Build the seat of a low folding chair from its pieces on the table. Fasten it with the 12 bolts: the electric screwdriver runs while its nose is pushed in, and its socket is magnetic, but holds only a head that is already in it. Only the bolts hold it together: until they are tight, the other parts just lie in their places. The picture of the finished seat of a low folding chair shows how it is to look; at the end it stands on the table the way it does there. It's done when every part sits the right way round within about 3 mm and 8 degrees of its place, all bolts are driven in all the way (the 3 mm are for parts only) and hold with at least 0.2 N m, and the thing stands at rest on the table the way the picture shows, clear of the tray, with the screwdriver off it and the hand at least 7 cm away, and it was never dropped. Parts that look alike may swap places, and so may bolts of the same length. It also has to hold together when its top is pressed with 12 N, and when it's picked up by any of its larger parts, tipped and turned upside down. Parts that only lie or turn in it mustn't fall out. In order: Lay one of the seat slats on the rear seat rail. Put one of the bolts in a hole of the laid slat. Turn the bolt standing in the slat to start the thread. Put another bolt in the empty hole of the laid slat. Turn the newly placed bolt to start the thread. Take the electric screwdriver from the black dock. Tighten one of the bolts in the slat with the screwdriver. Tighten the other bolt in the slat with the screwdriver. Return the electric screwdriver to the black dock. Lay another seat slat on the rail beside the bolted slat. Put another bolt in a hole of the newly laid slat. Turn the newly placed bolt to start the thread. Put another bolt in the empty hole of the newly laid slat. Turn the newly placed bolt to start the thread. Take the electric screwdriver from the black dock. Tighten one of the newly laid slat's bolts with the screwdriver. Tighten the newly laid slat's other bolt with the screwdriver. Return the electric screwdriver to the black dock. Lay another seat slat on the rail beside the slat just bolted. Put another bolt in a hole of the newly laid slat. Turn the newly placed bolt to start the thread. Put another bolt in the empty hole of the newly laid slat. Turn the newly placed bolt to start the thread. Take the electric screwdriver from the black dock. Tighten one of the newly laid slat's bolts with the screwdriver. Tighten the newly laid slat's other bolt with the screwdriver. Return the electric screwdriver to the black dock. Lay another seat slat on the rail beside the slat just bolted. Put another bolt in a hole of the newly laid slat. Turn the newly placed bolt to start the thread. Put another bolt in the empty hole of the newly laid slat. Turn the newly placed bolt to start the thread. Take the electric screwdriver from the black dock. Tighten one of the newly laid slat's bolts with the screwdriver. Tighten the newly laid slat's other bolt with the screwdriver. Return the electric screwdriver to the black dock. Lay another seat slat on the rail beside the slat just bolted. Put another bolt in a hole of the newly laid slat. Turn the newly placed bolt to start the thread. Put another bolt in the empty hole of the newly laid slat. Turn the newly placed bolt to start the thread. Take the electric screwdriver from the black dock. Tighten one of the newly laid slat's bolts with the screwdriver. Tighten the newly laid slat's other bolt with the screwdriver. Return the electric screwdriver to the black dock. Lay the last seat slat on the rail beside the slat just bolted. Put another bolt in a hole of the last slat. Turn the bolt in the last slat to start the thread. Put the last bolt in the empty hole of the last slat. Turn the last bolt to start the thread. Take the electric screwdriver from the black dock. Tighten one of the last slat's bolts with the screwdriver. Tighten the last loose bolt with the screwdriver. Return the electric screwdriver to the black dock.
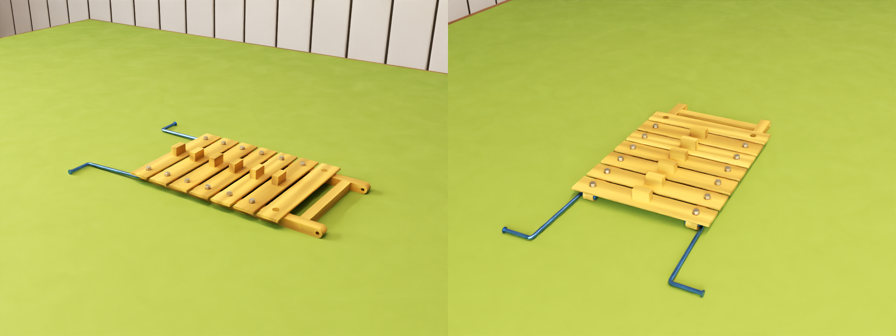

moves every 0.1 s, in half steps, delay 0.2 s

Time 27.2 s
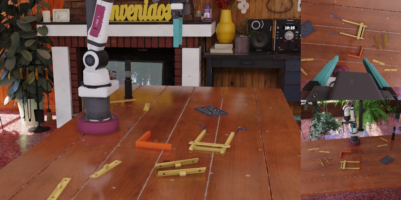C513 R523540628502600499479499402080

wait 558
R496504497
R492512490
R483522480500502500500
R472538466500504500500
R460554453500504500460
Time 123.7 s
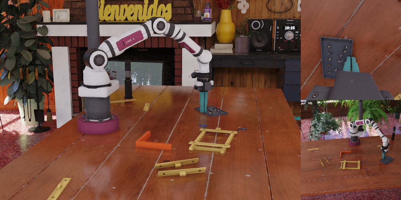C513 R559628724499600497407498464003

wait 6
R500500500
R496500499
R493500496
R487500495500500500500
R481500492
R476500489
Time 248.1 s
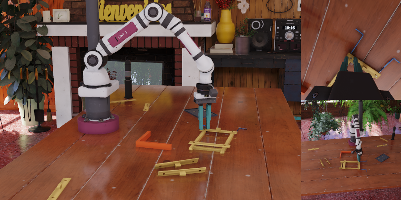C513 R553625648500600502598499517016

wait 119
R500500500500500500504
R500500500500508500500
R502500500500518500500
R502500500500532500500
R500498500500546500500
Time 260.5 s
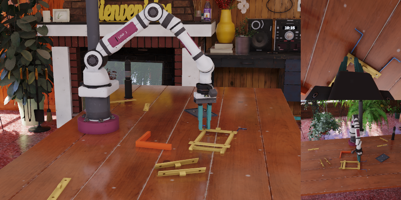C513 R553625648500600502599499513020

R500498500500560500500
R500498500500570500500
R498500500500574500500
R498500500500576500500
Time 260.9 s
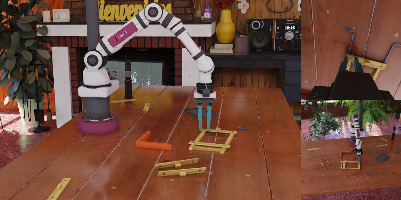C513 R553625648501600502595499470020

R500500500500576500500
R500498500500574500500
R500498502500566502500
R500498502500558502500
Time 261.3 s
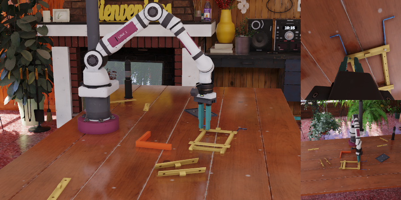C513 R552625648502600501564499424020

R500500500500542500500
R500500500500526500500
R500500500500514500500
hold
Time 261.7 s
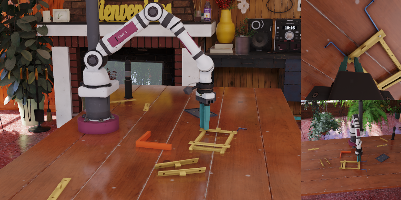C513 R552625648502600500538499407020

hold
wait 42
R500502498
R500502498500500500497
hold
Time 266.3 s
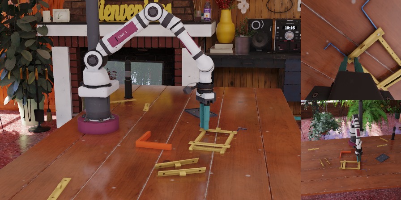C513 R552625648502600500534499406020

hold
R500500500500500500497
hold
R500500500500500500497
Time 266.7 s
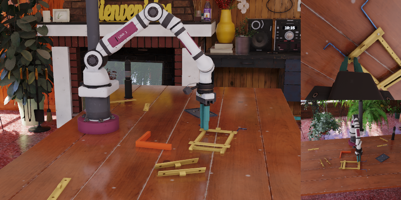C513 R552625648502600500534499406014

hold
R500500500500500500497
hold
R500500500500500500497
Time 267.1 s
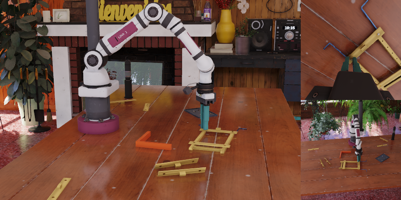C513 R552625648502600500534499406007

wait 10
R500502500
hold
R500504500
hold
R500502498
hold
hold
hold
hold
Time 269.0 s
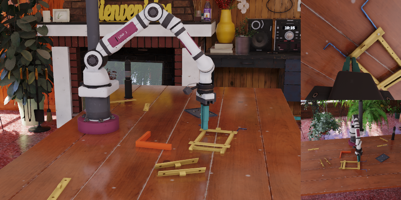C513 R552625648502600500534500406006

R500502500498500500510
hold
hold
R500500500
hold
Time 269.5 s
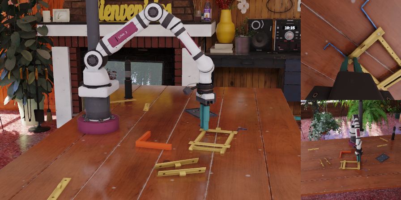C513 R552625648502600499534499406016

hold
hold
hold
hold
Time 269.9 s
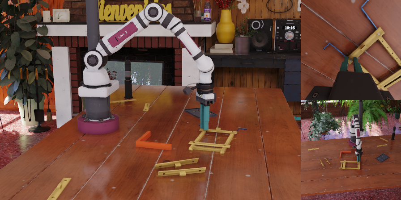C513 R552625648502600499534499406016

hold
hold
hold
hold
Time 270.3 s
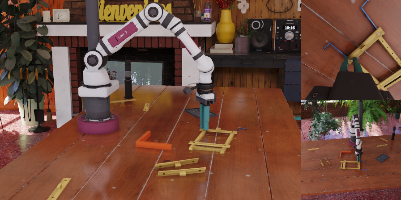C513 R552625648502600499534499406016

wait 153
R500500498
R499502496
hold
R498500498
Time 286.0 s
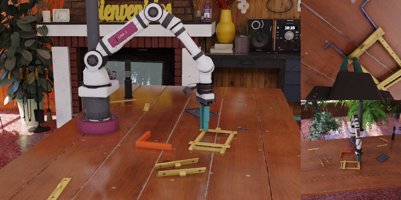C513 R552625648502600499534499406016

R498498498500500500494
hold
hold
R500500500500500500496
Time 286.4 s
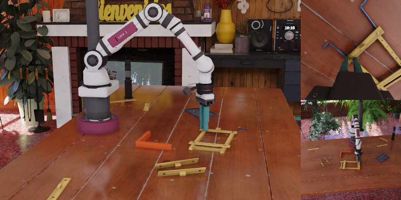C513 R551625647502600499534499406016

R500500500500500500497
hold
R500500500500500500497
hold
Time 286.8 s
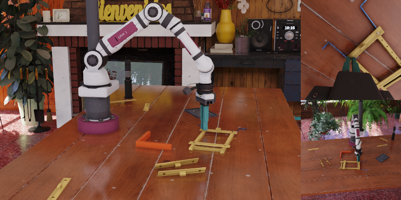C513 R551625647502600499534499406007

hold
R500500500500500500504
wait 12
R498498500
R496494497
R497492495
R498490498
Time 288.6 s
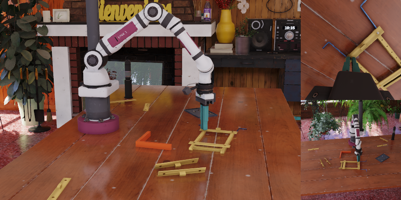C513 R551625647502600499534499406006

R498490498
R499490496
R499492496
hold
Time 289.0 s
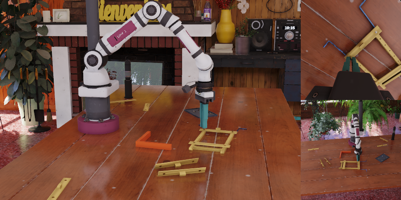C513 R551623646502600499534499406006

hold
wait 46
R500496500
R498492500
R498486500
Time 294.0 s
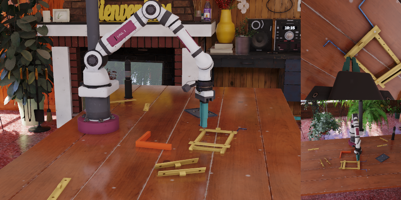C513 R550622646502600499534499406006

R500482502
R500480518494504501500
R500480541486508499500
R501484569475512493500
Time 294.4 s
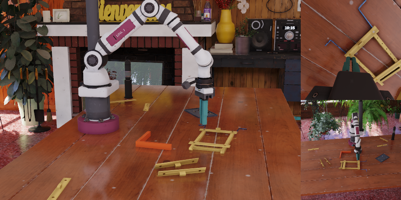C513 R550618647502600498533497406006

R503488590467516483500
R507492601469518473500
R508496602477516463500
R511500600489510455500
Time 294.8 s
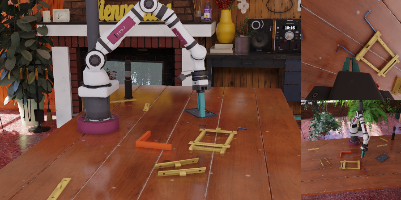C513 R551615665512596475521473406006

R511502600501504453500
R508508604519500457500
R507512609530496463500
R504518615538494475500
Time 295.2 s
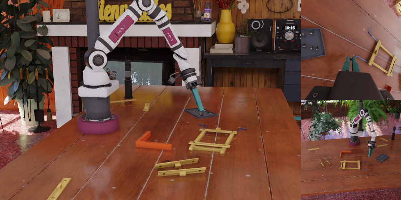C513 R553616687541587472507466406006

R502522615542492486500
R497526607537492497500
R496526595530494504500
R500524561520496504500
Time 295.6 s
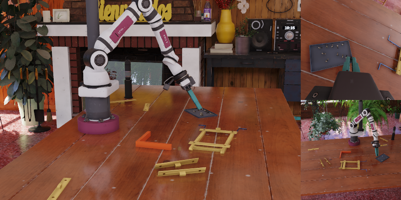C513 R553621711553585496508490401006

R503522527
R502518509
R500514502
hold
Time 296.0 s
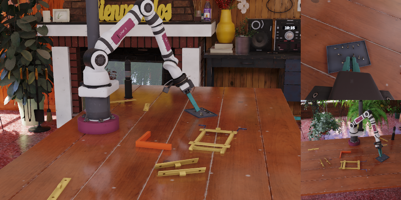C513 R553626719551586504510499401006

R498504498500500500514
R500502498500500500506
hold
hold
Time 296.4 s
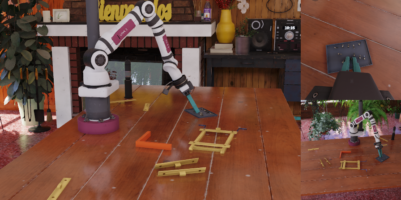C513 R553627719551586505510499401013

hold
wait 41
R498498500
R498496500
R500494500
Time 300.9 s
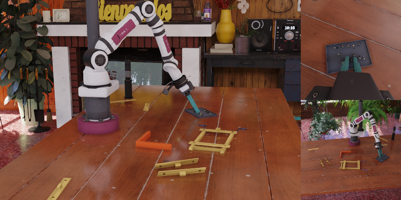C513 R553627719551586505510499401012

R500490500
R502484500498500500500
R502480498494500499503
R501478496488498500500
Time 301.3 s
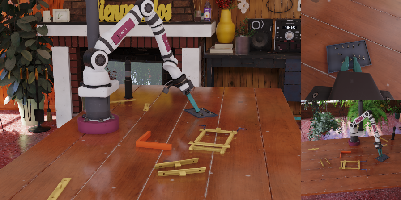C513 R553625719551586504510499401012

R501478494481496502497
R499482494476494508500
R497488493475490515500
R495494495479486522500
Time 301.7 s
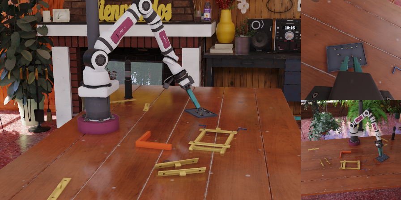C513 R553620718551586496512489401015

R494500499486482530500
R494506501495476534500
R494510501506472534500
R493512503513472529500
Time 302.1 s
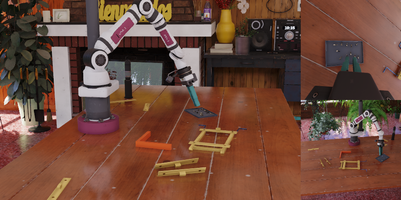C513 R552619717532594491529481406011

R495514505516476523500
R497516504515482515500
R498514500511488508500
R498514498505494503500
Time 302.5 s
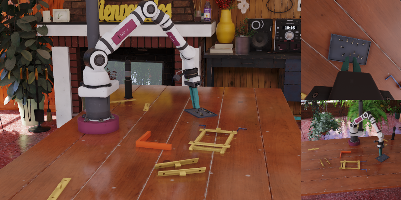C513 R551622718516599505547497412011

R500512500
R500508500
R500504500
hold
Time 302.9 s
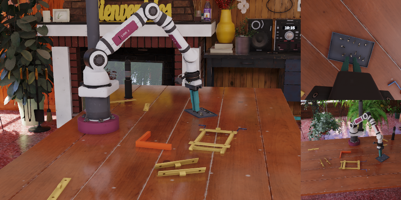C513 R551625718514599507549499413011

hold
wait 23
R502502500500498500500
R502506500500496500500
R502508500500496500500
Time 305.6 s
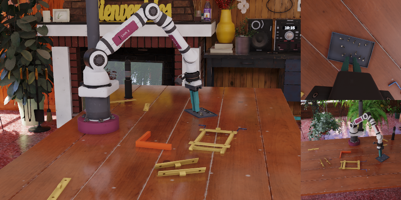C513 R551625718515599507550499413011

R500510500500496500500
R500510500
R498508500
R500506500
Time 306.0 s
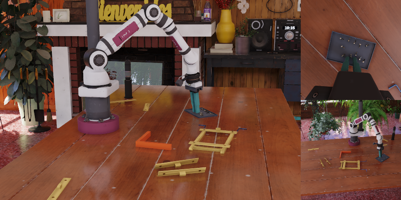C513 R551627718514599508552499415011

R500504500
R500502500
R500502500500500500497
hold
R500502500500500500497
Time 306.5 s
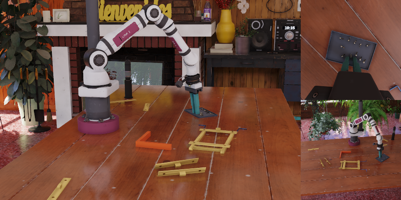C513 R551628718514599508552499415011

R500502500500500500497
hold
hold
hold
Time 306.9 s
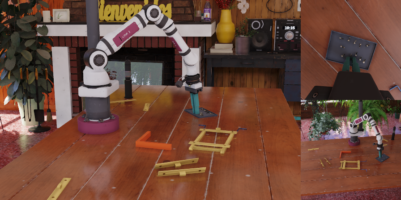C513 R551628718514599508552499415007

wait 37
R500498500
R500494500
R500490500
R501482494498498502500
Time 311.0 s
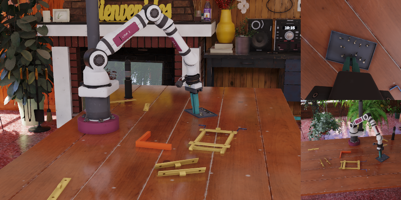C513 R551628718514599508552499415006

R501472484495496505500
R499466465488494510500
R498464438478488518500
R499466414466482528500
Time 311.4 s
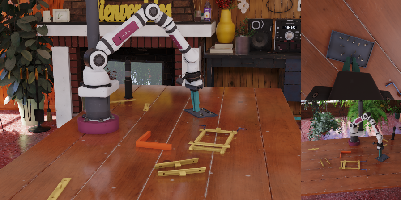C513 R551623715512599505554498416006

R497468391454478536500
R497470379445474542500
R500474374437470549500
R502480374433468550500
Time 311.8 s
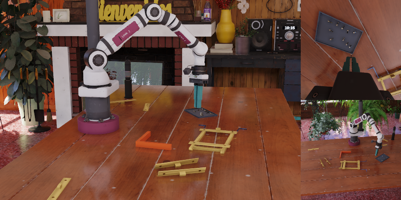C513 R551615696491598480566490426006

R499488371433466550500
R497496373437468549500
R499506380442472544500
R503516394452476535500
